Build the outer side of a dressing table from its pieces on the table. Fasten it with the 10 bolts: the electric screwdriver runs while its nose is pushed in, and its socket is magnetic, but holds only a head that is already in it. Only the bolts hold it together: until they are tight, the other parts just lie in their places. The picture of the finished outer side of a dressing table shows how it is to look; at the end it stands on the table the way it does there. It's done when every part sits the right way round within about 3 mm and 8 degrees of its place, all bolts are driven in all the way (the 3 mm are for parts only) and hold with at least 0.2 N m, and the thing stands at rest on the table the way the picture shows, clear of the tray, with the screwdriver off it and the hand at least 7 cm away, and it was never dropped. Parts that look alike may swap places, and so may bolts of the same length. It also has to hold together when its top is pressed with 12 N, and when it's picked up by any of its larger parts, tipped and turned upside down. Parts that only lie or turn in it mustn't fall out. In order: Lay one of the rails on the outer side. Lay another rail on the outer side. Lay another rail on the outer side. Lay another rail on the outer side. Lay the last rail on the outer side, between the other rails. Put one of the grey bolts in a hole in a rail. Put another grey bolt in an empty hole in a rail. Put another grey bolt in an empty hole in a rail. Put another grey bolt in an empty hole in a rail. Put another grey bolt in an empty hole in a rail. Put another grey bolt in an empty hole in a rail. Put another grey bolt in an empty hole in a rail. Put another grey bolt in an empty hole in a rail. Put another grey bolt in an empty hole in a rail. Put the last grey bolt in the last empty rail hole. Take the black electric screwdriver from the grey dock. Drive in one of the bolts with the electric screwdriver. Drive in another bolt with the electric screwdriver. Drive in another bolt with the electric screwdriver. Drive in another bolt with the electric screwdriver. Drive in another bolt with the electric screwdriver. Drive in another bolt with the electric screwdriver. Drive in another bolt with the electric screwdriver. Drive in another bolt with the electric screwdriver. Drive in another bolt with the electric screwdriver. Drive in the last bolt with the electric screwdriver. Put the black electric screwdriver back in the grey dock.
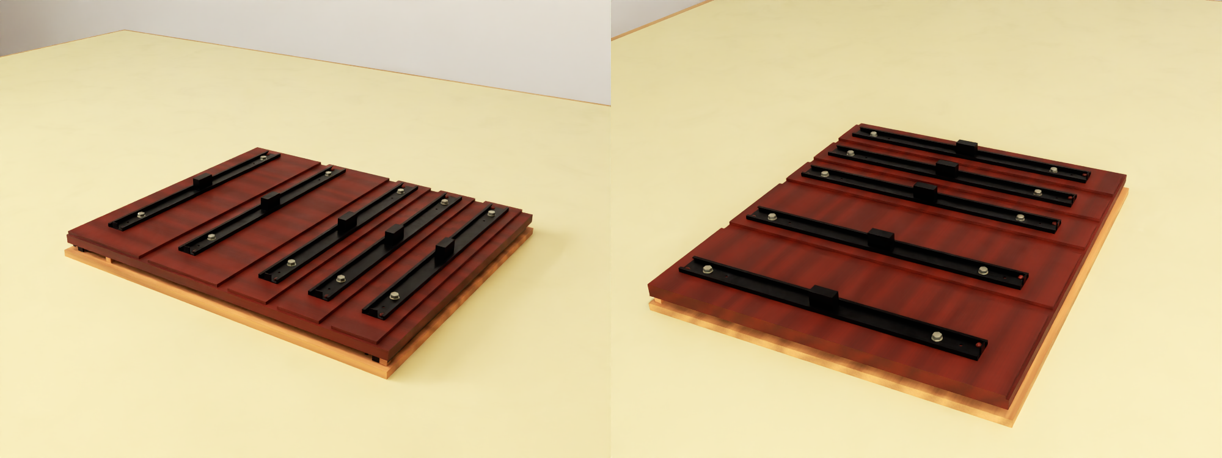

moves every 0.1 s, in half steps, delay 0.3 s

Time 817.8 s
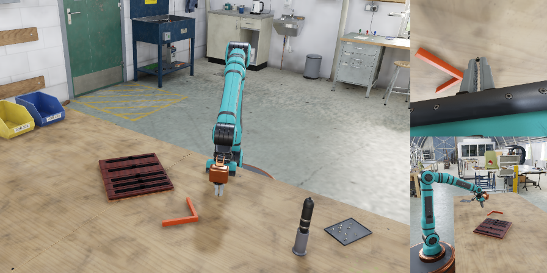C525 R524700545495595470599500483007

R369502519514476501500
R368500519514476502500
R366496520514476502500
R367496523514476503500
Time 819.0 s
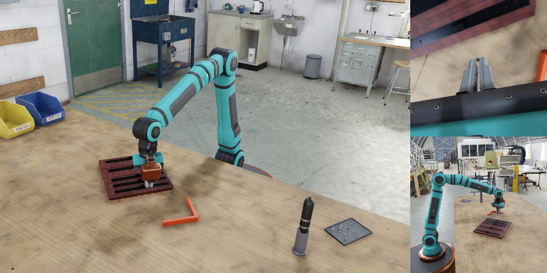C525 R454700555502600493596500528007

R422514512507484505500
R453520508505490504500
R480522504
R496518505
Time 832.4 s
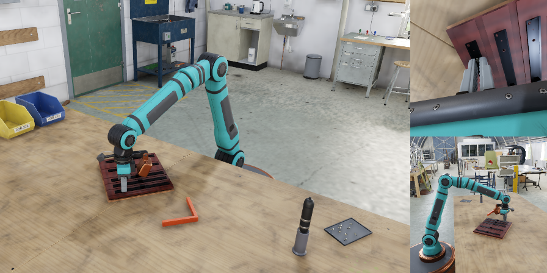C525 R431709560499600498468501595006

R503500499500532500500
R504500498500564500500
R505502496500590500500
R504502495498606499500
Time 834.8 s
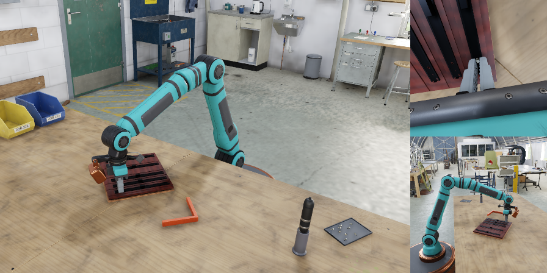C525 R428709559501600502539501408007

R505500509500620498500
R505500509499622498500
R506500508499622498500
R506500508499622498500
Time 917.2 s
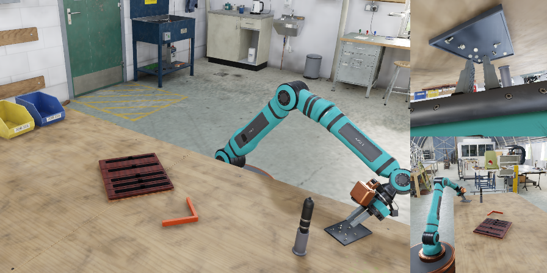C525 R643708519429569486522502403016

R499522504
R500520502
R500512502
R500506500
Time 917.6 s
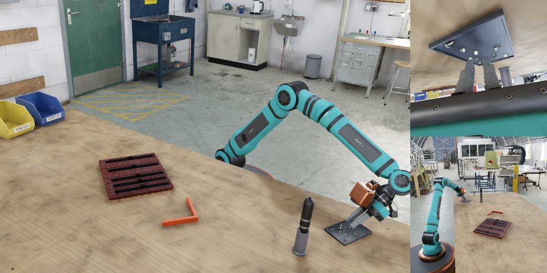C525 R643710520430569485522501402017

R500500502
R500496502500500498497
hold
R500496502500500500497
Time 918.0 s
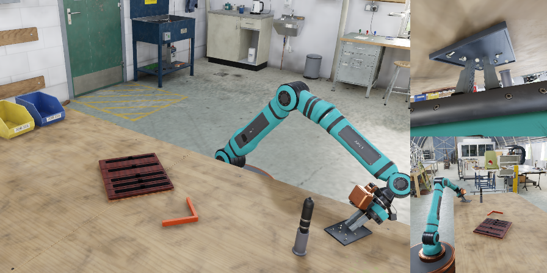C525 R643713519430569484522500402017

hold
R500498502498500500497
hold
hold
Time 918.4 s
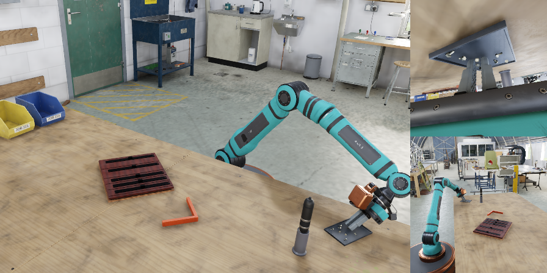C525 R643713519430570484522500402011

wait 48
R502492502500500498500
R505482503501496494500
R513476505503492486500
R523476507508486475500
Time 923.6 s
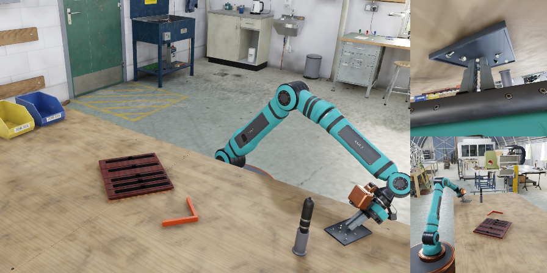C525 R643713519430570484522499402007

R531484508510480467500
R536492505512478464500
R538496507511476462500
R538498507513476462500
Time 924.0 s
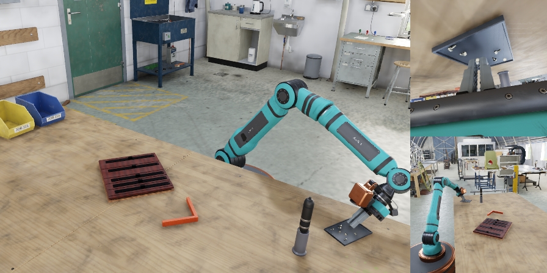C525 R645710520436575483526500403007

R535496509513478464500
R533496509515480469500
R527498508513484475500
R519496507509488482500
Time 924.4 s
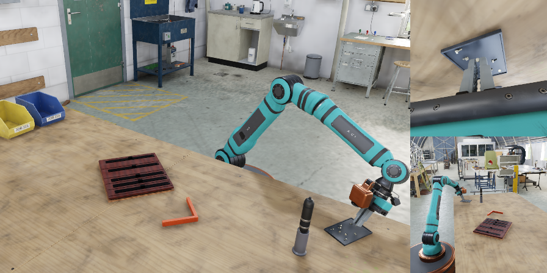C525 R651710521455588482539500408007

R511496506505492487500
R506496506503494490500
hold
R502498504
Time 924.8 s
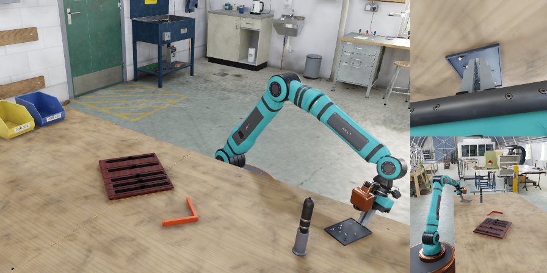C525 R656710522471595485548501412007

hold
R501500503
hold
R499498502
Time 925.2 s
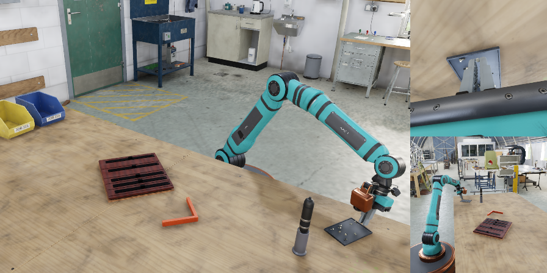C525 R657710522476596486550500413007

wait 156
R501498503501500498500
R502500501505500496500
R503504499507502492500
R503506499
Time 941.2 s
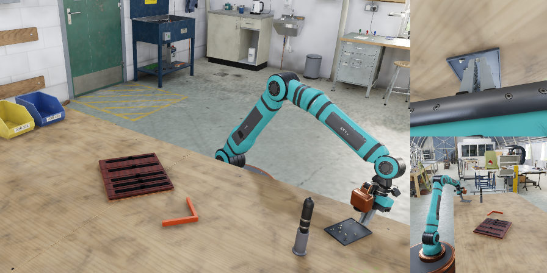C525 R657711522476596486550500413007

R502506501
R501504503
hold
R499500502
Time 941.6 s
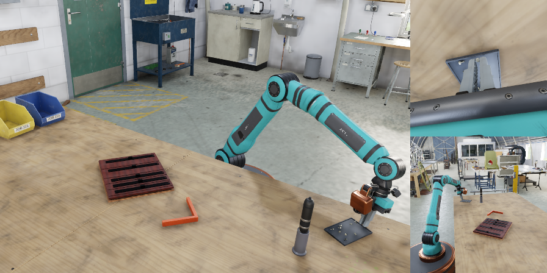C525 R658712522479597489550501413007

R499500502
hold
R498498503500500500504
hold
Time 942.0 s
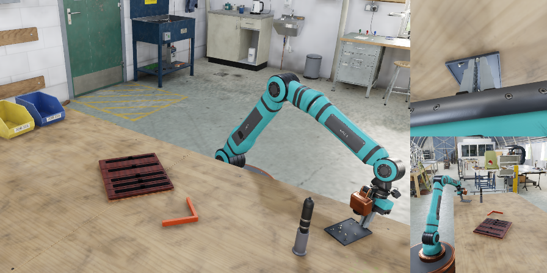C525 R658713522479597490549501413007

hold
hold
hold
R499496502496500507500
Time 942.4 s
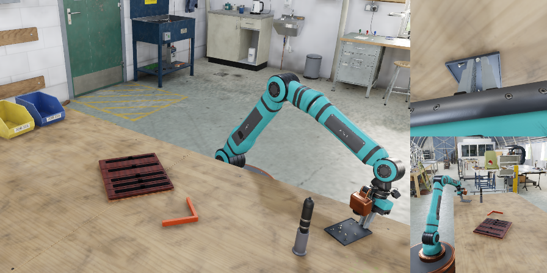C525 R658713522479597490549501413011

R501496503492500514500
R502494504487500523504
R502494504483500530500
R501494503480500535497
R501494503478500536500
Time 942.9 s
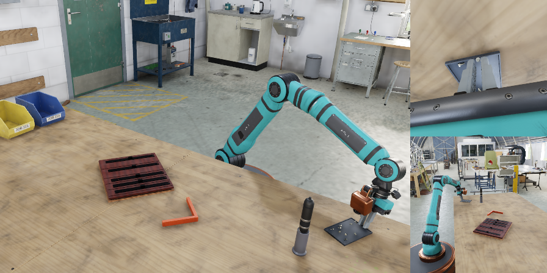C525 R658713522475596487549501413011

R502494504478500536500
R503494504478500536500
R503494504482500531500
R501494503485500526500
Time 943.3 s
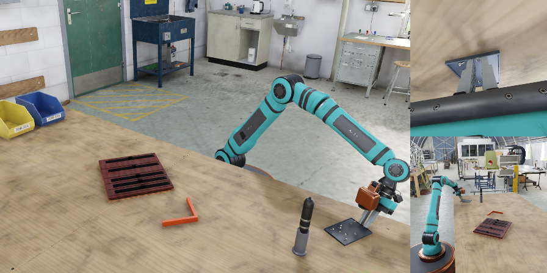C525 R658712522457587477549501413012

R499492502489500519500
R499494502492500514500
R502494501495500509500
R501496503497500505500
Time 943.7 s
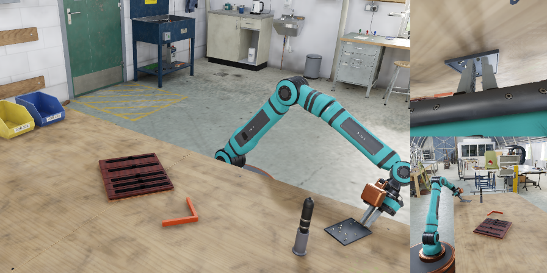C525 R658711522443575468549501413012

R501496503498500503500
hold
R500496504499500502500
hold
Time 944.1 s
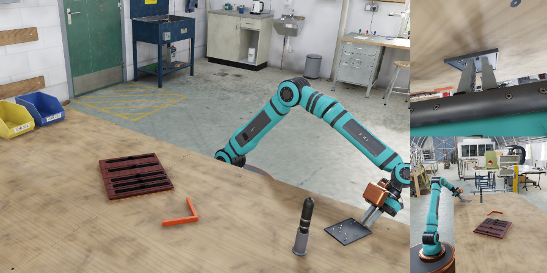C525 R658711522439571466549501413012

hold
R499496502
hold
hold
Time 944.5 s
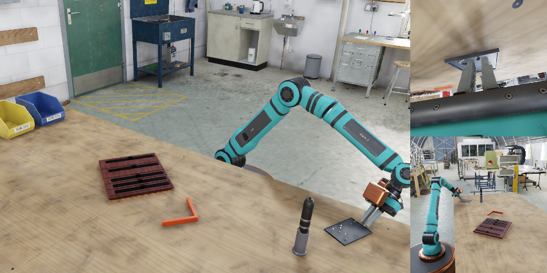C525 R658711522438570466549501413012

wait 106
R499498502500504500500
R499500502500508500500
R499502502500510500500
hold
R497500501
hold
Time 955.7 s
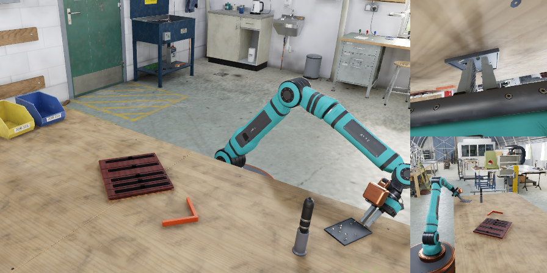C525 R658711522437570467547501412012

R499498502498500499503
R499496502
R498496504500500500497
hold
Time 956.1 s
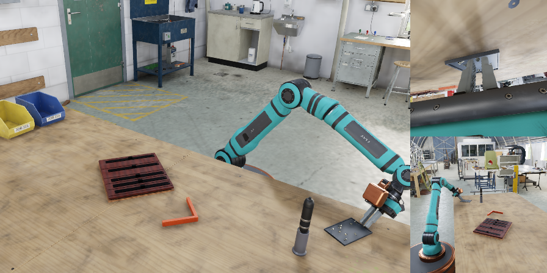C525 R658712522436570469545501411012

R499498502500500500497
hold
hold
hold
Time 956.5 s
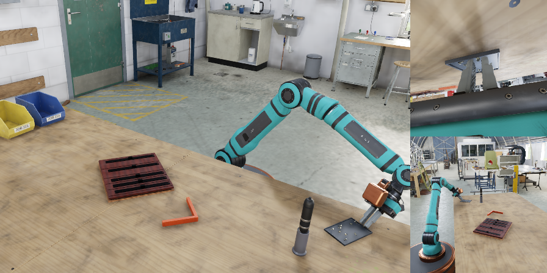C525 R658712522436570469545501411011

R498496504500500500497
hold
R499496502500500500497
hold
hold
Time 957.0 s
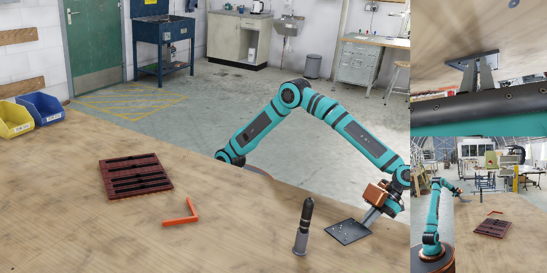C525 R658712522436570468545501411007

R501496503500500500507
hold
hold
hold
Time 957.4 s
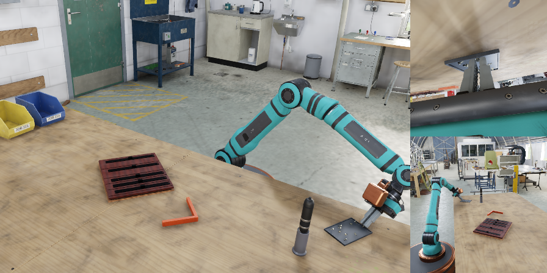C525 R658712522436571469545501411006

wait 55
R498492504
R497470505
R490444506500498500500
R465424507501494498500
R436424508503488495500
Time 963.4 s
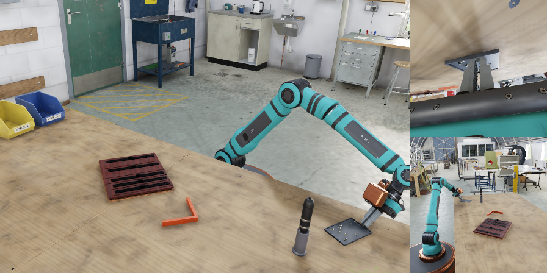C525 R658711522436571469545501411006

R404442511504482493500
R386466513505478491500
R376484519506476490500
R372494520506474490500
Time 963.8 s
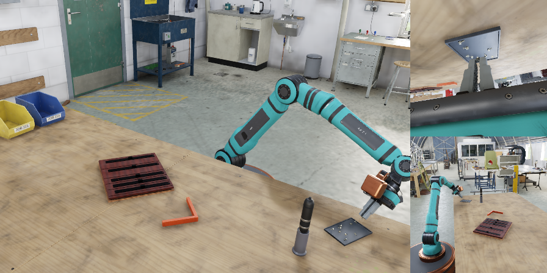C525 R653702523438571467547501412006

R372498522507474490500
R370498522507474490500
R370500519509476492500
R371498518509476492500
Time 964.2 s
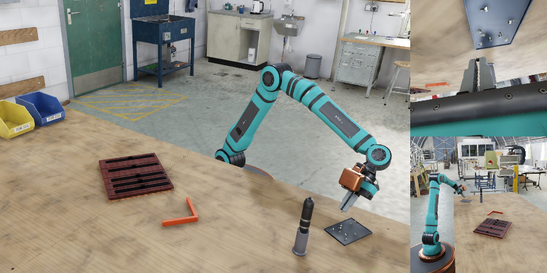C525 R633698525447576463559501419006

R371496519510476493500
R371494522508474491500
R369494521509474492500
R369498520509474492500
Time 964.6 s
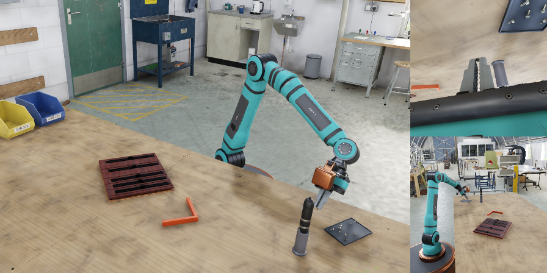C525 R611699528457581460570502429006

R369498522511476494500
R370498526511476495500
R372498529511476495500
R374500525510476494500
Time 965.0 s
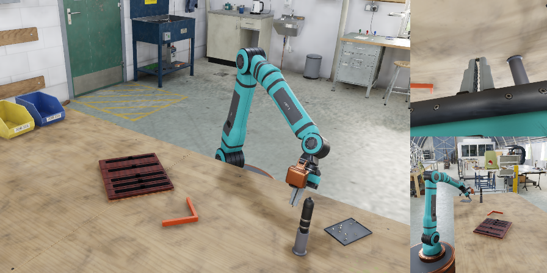C525 R589699531468585459581502441006

R372504523509476495500
R370506519512474496500
R365504523512474497500
R364500524512474497500
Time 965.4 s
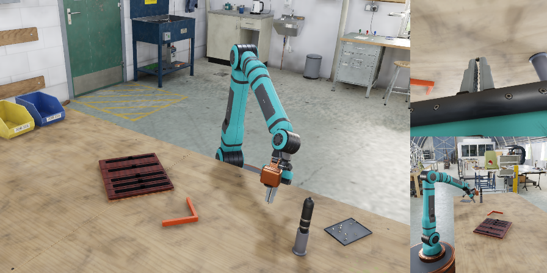C525 R568699535478589461588502453006

R366500526512476498500
R369498525512476498500
R372500526512476498500
R371498527512474499500
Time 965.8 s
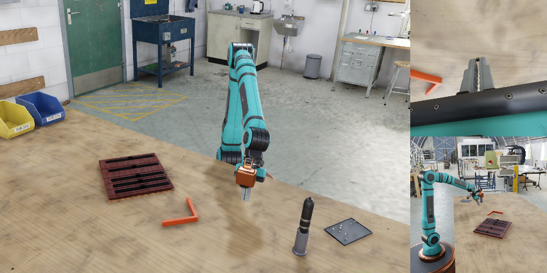C525 R546701538487593465595501468006

R369496527512474499500
R367494528512474500500
R364494527512476500500
R364496526512476501500
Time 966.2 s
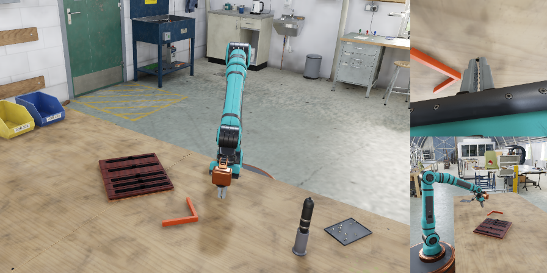C525 R527701542493595470598501480006

R365494522512476503500
R367496521514474504500
R370496521514474504500
R369498521514476503500
